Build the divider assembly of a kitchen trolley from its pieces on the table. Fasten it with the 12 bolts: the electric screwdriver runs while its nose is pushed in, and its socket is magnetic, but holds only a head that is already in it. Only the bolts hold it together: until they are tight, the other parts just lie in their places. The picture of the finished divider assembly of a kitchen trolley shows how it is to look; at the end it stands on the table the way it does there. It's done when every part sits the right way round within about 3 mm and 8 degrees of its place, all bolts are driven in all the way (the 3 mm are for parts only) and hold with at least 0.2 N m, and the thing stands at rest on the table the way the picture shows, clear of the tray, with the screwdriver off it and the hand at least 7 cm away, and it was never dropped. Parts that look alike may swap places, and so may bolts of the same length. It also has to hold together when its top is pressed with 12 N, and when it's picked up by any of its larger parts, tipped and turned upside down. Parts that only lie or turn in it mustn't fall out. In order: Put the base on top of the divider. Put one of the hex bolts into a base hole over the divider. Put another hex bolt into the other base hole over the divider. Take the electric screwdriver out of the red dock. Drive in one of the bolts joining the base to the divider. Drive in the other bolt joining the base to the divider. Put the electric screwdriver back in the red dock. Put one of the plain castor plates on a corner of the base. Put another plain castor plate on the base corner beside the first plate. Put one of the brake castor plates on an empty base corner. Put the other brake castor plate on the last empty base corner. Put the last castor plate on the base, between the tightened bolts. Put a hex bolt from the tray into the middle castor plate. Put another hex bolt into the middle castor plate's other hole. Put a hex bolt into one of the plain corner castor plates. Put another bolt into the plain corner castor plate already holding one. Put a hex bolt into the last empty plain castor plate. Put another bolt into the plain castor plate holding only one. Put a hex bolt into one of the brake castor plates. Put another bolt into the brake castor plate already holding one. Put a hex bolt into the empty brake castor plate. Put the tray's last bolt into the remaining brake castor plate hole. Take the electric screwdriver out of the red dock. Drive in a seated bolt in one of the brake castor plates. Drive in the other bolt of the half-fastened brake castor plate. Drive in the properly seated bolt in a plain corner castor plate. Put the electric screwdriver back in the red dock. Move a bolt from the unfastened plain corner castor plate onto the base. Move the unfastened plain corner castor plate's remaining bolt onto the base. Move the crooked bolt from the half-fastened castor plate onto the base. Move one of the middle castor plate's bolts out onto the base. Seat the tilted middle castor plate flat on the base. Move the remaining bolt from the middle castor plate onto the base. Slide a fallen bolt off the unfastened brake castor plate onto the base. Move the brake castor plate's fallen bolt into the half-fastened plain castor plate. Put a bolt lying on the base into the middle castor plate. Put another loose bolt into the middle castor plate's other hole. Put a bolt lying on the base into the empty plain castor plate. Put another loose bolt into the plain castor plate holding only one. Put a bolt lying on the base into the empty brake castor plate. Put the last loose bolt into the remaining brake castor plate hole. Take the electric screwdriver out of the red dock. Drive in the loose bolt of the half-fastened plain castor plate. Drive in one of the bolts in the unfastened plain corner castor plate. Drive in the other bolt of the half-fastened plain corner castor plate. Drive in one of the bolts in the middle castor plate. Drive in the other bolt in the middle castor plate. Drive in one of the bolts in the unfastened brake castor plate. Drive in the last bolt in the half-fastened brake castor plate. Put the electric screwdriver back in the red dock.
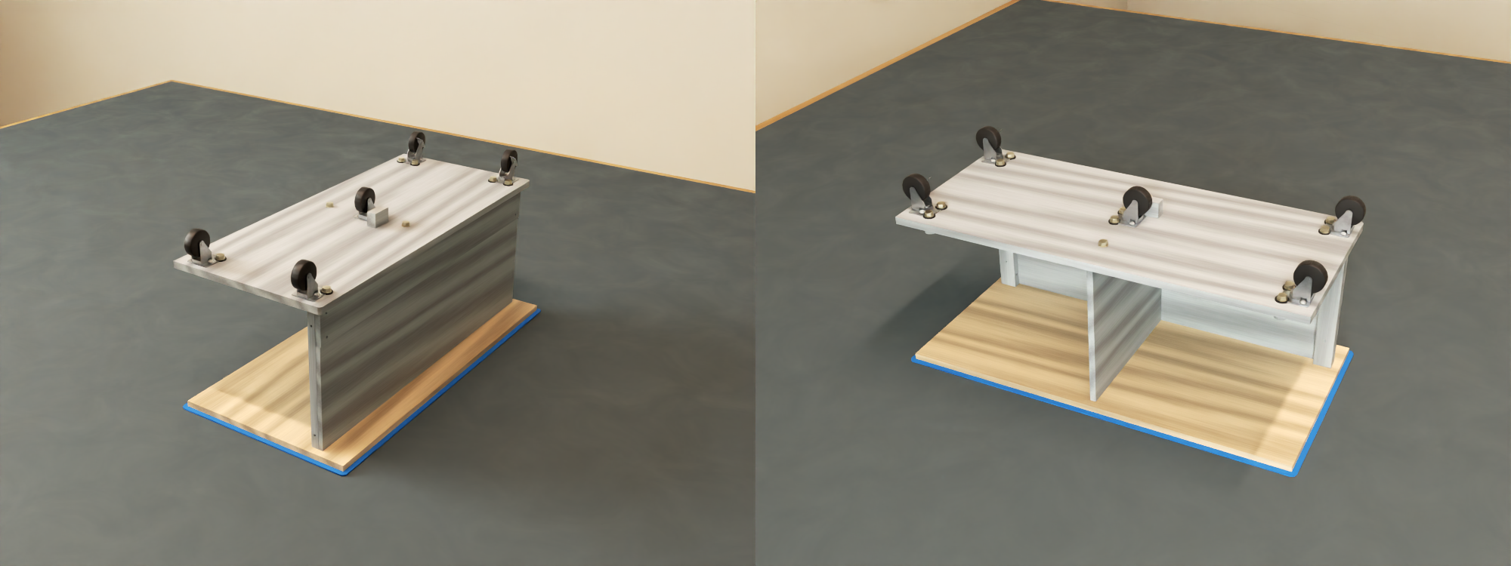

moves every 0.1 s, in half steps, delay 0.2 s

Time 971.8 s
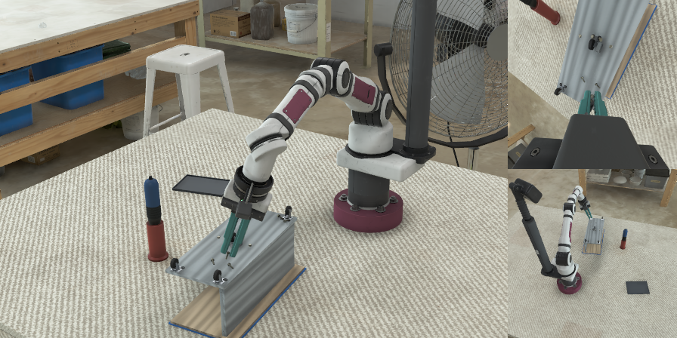C524 R477683561468593520592536483007

R495504531552458514500
R494504529554458513500
R494502529555460512500
R494500526557462511500
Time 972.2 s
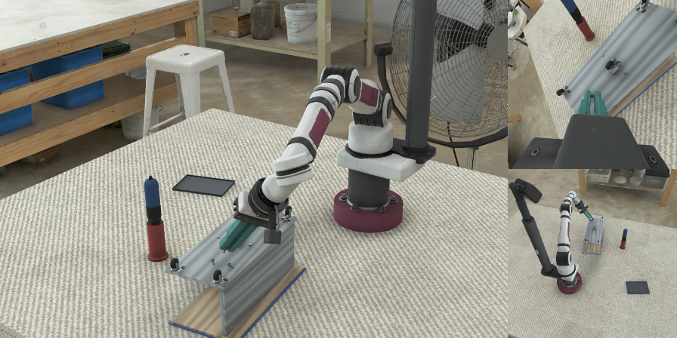C524 R475684568449577538586544527007

R495500524559464510500
R493500520559466510500
R494500517557466511500
R493502516556468509500
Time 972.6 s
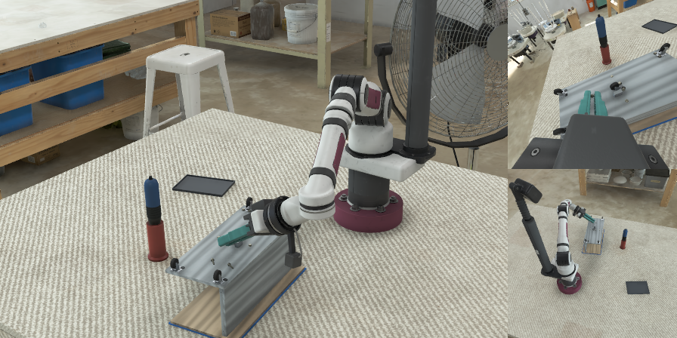C524 R474684573430553548569531565007

R495506512549474509500
R498512508538480506500
R499518505525488504500
R499522503513494502500
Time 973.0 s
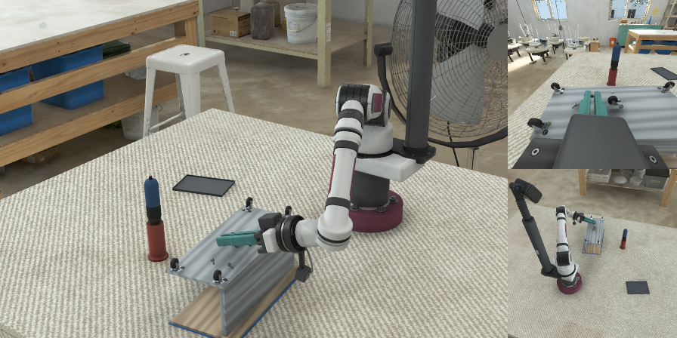C524 R472684576417529547551507586007

R500520500505498501500
R500516500
R500510500
R500506500499500498500
